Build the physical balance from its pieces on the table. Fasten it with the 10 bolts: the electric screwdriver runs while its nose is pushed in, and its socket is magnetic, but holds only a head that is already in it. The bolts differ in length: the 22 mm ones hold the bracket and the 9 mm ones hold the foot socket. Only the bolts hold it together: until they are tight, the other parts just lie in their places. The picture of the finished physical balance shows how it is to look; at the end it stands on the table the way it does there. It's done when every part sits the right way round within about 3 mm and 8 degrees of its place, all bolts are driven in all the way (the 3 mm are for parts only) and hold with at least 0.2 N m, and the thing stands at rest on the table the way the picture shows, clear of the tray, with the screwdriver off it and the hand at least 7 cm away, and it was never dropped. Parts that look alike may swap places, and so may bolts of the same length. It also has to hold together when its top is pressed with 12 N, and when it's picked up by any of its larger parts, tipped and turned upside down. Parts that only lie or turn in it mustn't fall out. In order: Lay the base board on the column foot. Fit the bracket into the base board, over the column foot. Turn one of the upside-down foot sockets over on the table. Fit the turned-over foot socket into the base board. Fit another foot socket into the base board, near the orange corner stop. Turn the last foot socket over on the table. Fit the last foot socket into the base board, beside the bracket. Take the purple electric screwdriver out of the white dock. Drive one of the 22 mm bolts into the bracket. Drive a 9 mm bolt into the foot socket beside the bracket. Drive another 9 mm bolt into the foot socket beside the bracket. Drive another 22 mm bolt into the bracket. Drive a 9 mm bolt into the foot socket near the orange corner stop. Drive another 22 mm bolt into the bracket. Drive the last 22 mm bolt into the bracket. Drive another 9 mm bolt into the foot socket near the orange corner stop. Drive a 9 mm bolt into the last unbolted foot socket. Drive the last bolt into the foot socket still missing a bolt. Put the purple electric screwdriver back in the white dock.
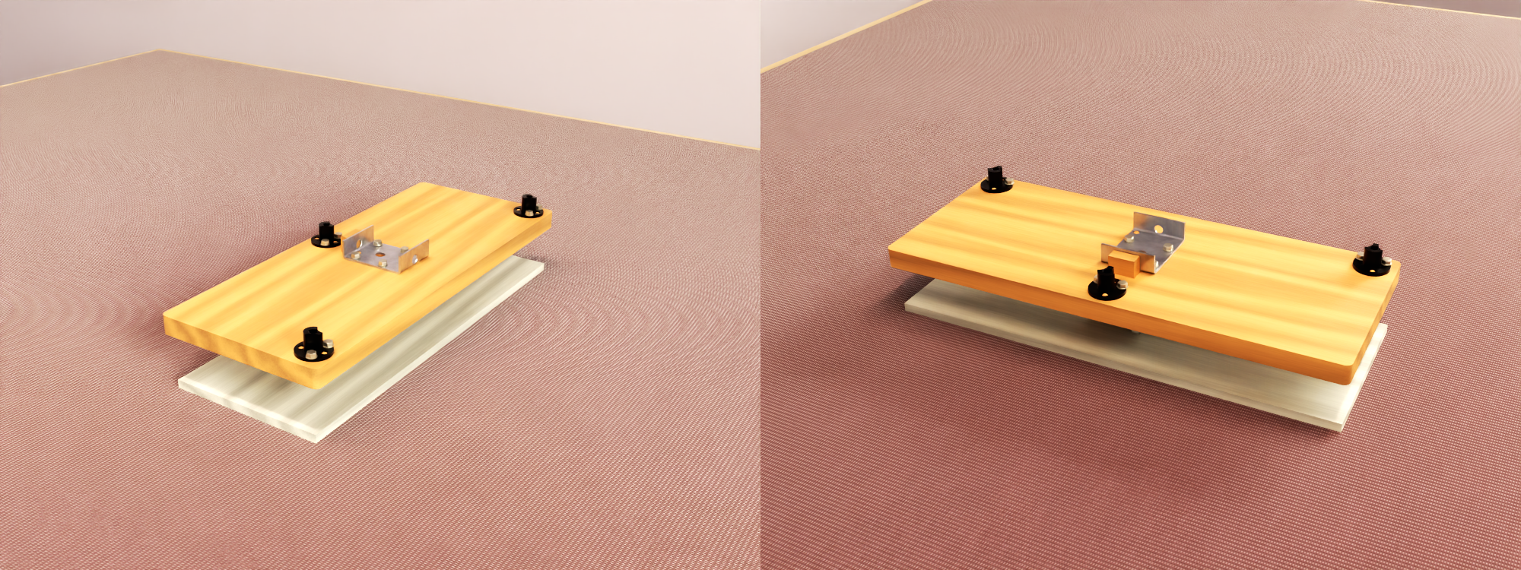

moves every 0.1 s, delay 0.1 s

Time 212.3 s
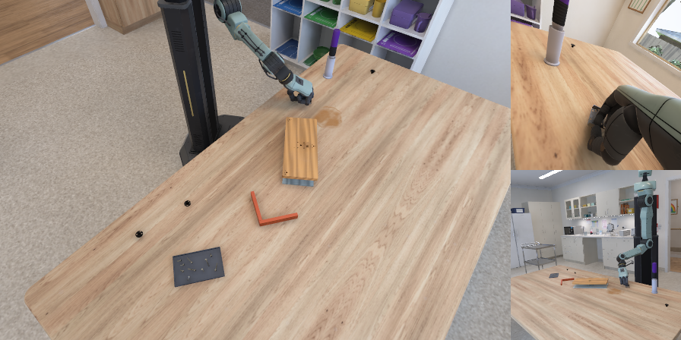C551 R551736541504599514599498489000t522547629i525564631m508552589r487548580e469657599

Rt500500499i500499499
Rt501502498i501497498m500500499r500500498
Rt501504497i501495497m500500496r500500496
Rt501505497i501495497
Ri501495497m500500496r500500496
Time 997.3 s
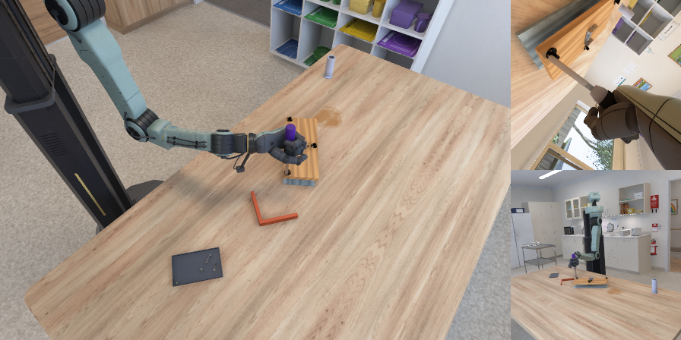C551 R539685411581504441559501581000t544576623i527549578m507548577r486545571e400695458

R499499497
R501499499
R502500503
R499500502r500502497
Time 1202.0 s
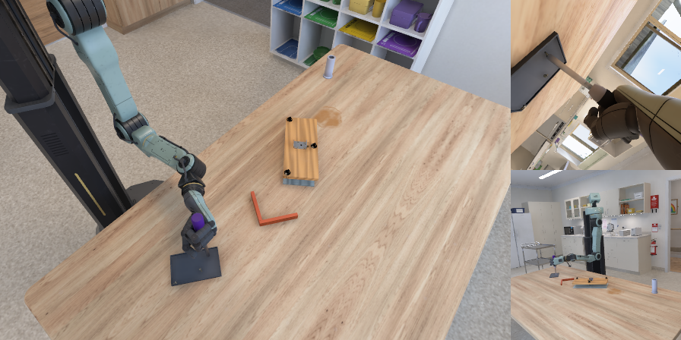C551 R451697338458506410591504458000t544576623i527549577m507548577r487545571e386700462

R491502496500488501500
R491502497500489501500
R492502497499491501500
R493502497499492501500
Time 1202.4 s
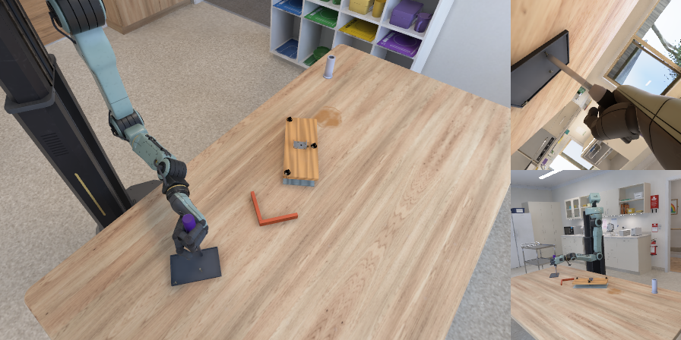C551 R449697336473507404596504474000t544576623i527549577m507548577r487545571e382700466

R494502497499492501500
R495502498499493501500m500508495
R495502498499494501500
R495502498500494501500
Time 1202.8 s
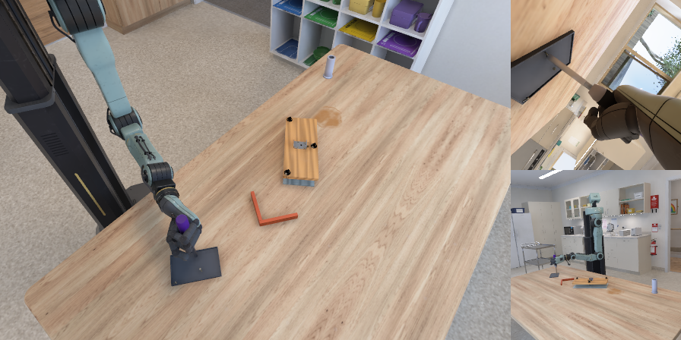C551 R447697335484507401599503484000t544576623i527549577m507548577r487545571e381700468

R495503499500494501500
R496503499499494501500
R496503499499494501500
R496503498499493501500
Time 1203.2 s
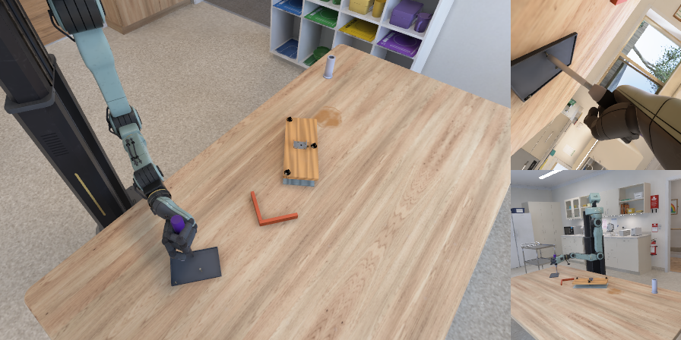C551 R446697334493507400600503493000t544576623i527549577m507548577r487545571e380700468

R496503498499492501500r499502498
R495502498499492501500
R495502498499491501500
R495502498499489501500
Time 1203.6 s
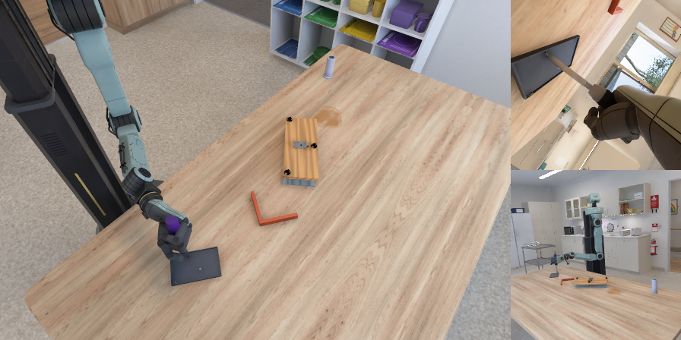C551 R444697333504506400600502505000t544576623i527549577m507548577r486545571e380700468

R493502499499488501500
R492502499499487501500
R492502500499488501500r500502497
R493501501499491501500
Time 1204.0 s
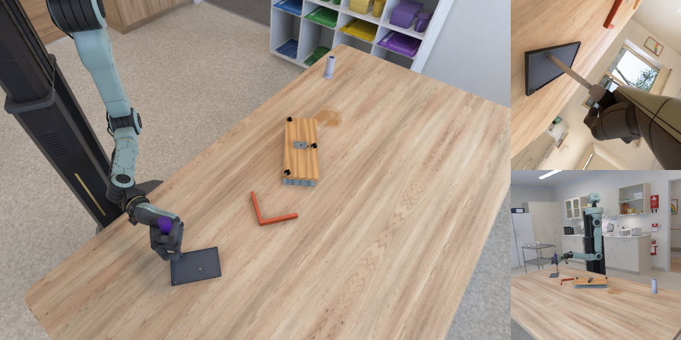C551 R442697333522506403597502522000t544576623i527549577m507548577r486545571e381700464

R495499501499494501500
R498497501
R500496501500499502500r500502498
R507498496503500506500
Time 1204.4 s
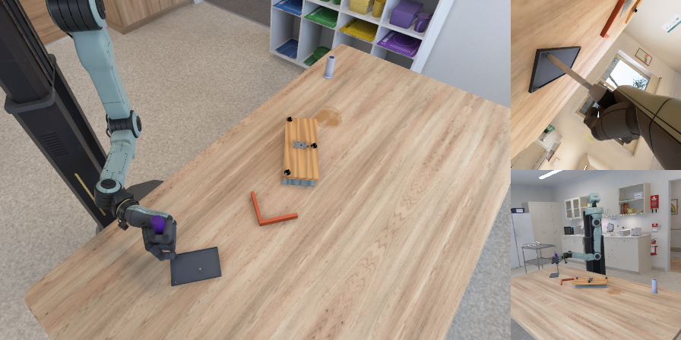C551 R441697334529505404596503529000t544576623i527549578m507548577r486545571e381700463

R514501490507501512500
R518504487510502514500
R519507486511503515500
R518510487510503515500
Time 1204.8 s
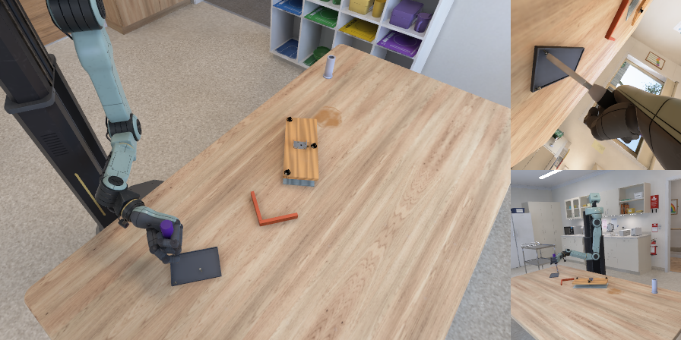C551 R447699329525519405594517528000t544576623i527549578m507548577r486545571e384699453

R516511488510503515500
R515512489510503516500m501508495
R515513489510502516500r501502497
R514514490510502515500
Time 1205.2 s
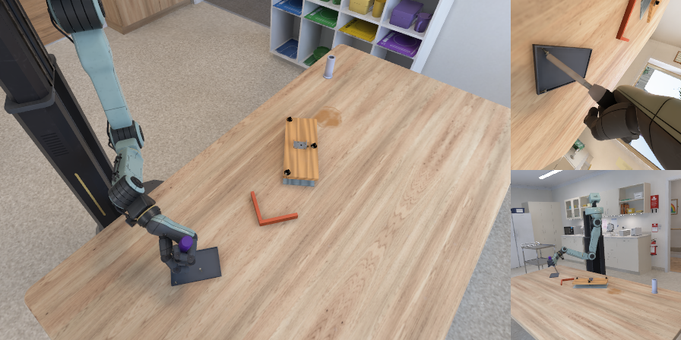C551 R454705324514536408589536528000t544576623i527549578m507548577r487545571e391696441

R513515491510503515500m500508495
R512516493510502516500
R511516493510502516500
R510517494510502516500r499502497
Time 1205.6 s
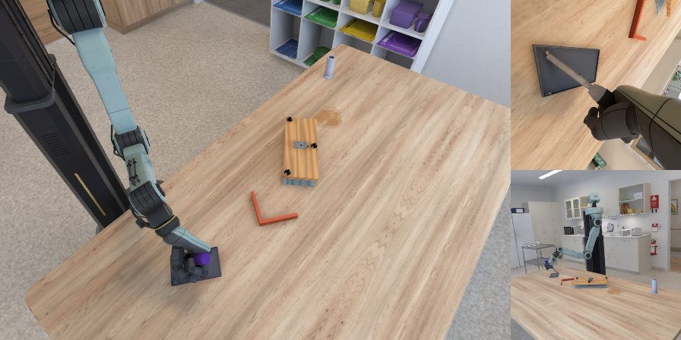C551 R459713320500550413579553531000t544576623i527549578m508548577r487545571e401691430

R509519495509502515500m499508495
R508520495509502515500
R506520496509502516500
R504513498507501511500
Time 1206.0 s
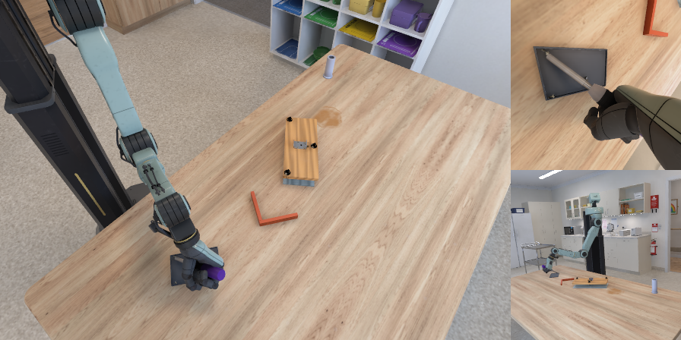C551 R462723318484558420566567535000t544576623i527549578m507548577r487545571e411683420

hold
hold
R499498501
hold
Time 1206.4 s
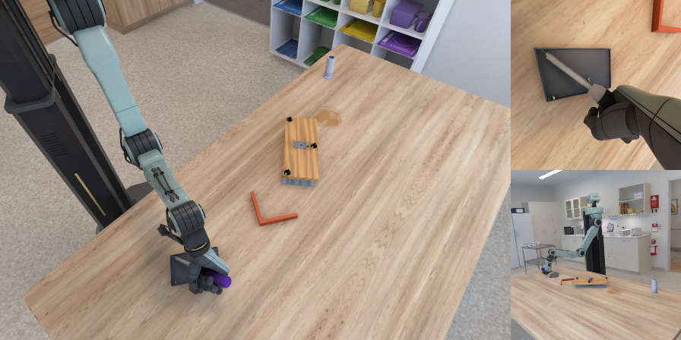C551 R462725318480560423561570538000t544576623i527549578m507548577r487545571e412682419

hold
Rm500508495
hold
hold
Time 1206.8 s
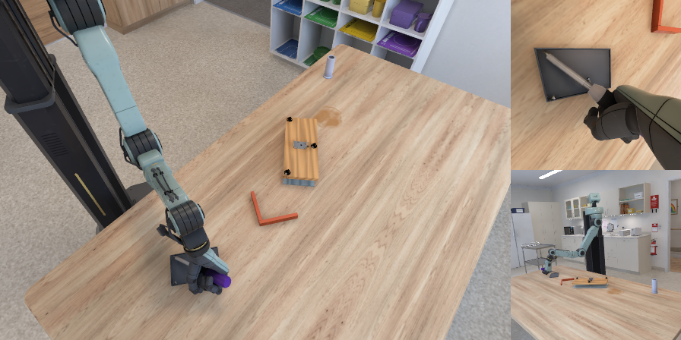C551 R462725317480560423561569538000t544576623i527549578m507548577r487545571e412682419

hold
hold
hold
hold
Rr500501498
hold
hold
hold
hold
hold
hold
hold
hold
Rr500502497
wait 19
R506500505501495501500
R513501511501488501500
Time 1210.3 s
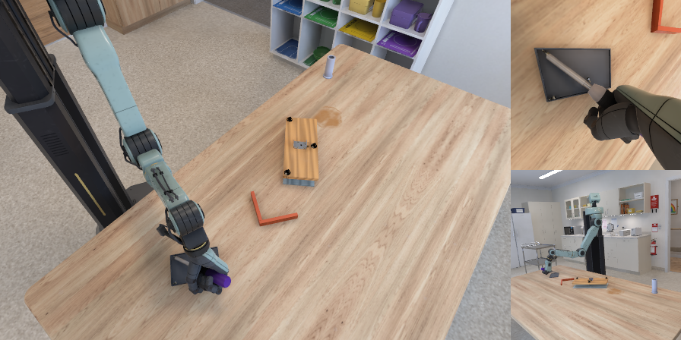C551 R462725318480560422561570538000t544576623i527549578m507548577r487545571e412682419

R516501515500485500500
R515501516500485500500
R515501516501485500500
R514501516501485500500
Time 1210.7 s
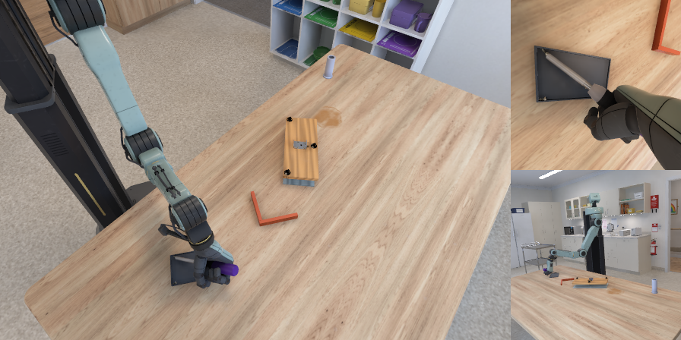C551 R470726324497560420550570551000t544576623i527549577m507548577r487545571e412684423

R507501511501490500500
R498501505500496499500
R493499502
R493499502
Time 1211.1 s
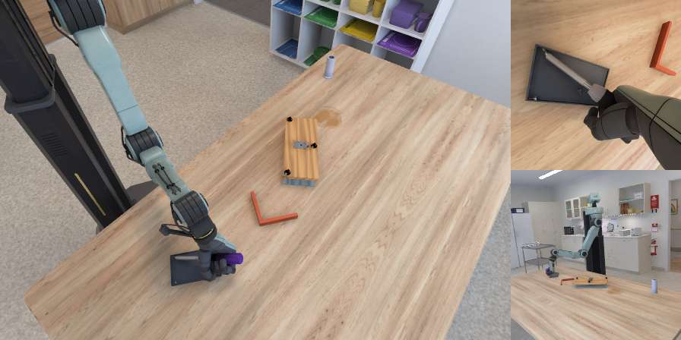C551 R472726328507560420543570557000t544576623i527549577m507548577r487545571e410686425

R494498500495503501500
R495496498489506502500
R495494499486508503500m501508495
R495493500485508503500
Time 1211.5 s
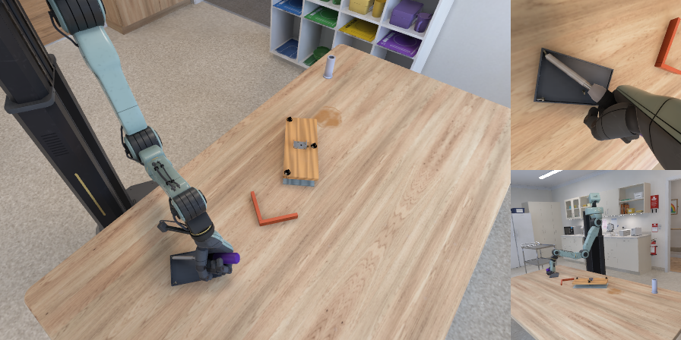C551 R470725327501551414544577546000t544576623i527549577m507548577r487545571e410688429

R496493500485508503500
R496493501485508503500m500508495
R495493502485508503500
R495492502485508503500
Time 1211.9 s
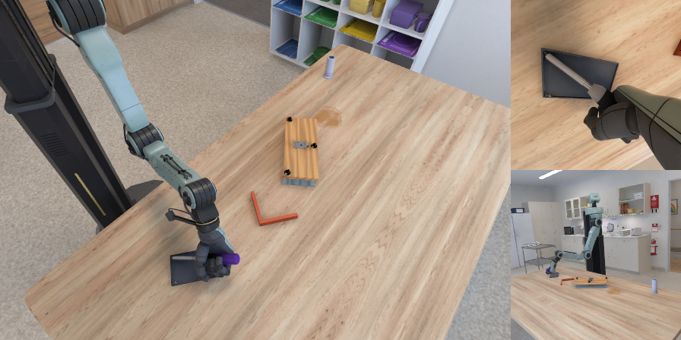C551 R467721326488531406543587523000t544576623i527549577m508548577r487545571e409691436

R495492503484509503500r499501497
R495493503484509503500
R496493504485508503500
R496493505485508503500
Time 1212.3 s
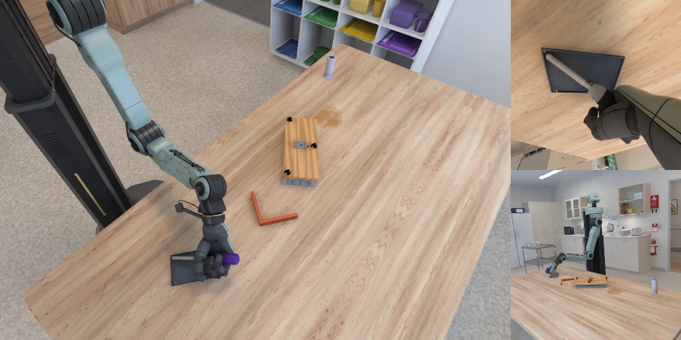C551 R465716326476507403540592497000t544576623i527549578m507548577r486545571e409692441

R496494505485508503500m499508495r500501497
R496494505485508503500
R496494506485508503500
R497494506486508503500
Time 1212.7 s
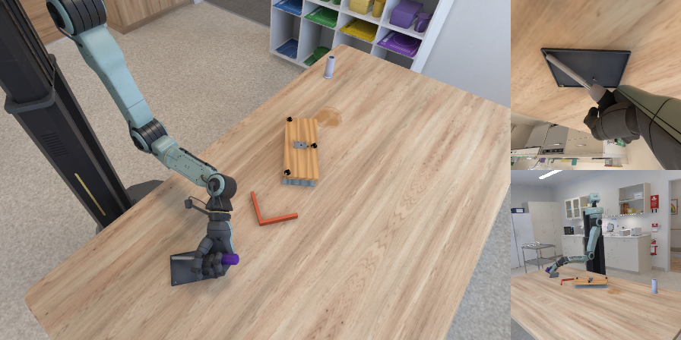C551 R463712327465484408533590472000t544576623i527549578m507548577r486545570e411692443

R497495506490506502500r501501498
R495496505
R497498503
R499499502r500502498
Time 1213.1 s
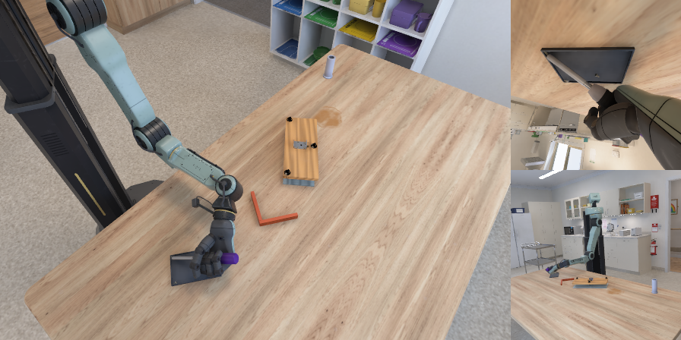C551 R461709329459472413529586459000t544576623i527549578m507548577r487545571e412692443

R502501501505498499500
R504502499510495498500
R505504497514494497500
R504505496516493497500
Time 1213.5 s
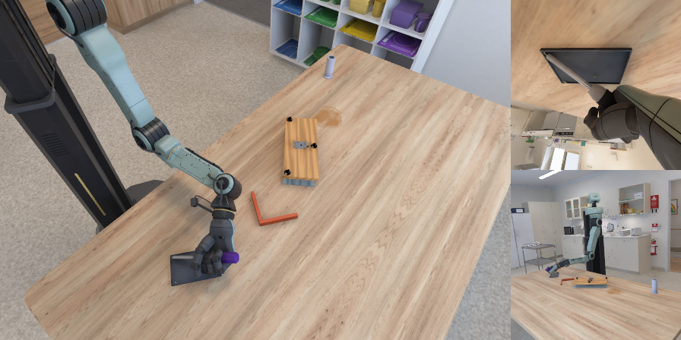C551 R463711329463481409533589468000t544576623i527549578m507548577r487545571e411692443

R504505495516492496500
R505505496516492496500
R505505497516492496500
R505505498516492496500
